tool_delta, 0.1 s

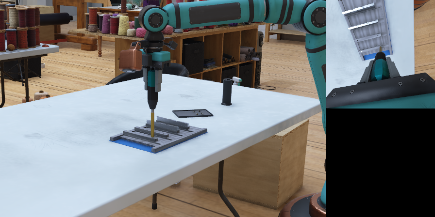R -25 373 1727, 1 100 0, 80 -1 -61, 33. Base. Camera 572, 1 25 97, 100 -2 0

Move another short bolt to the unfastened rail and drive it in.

R500500504500500500467 B500500500
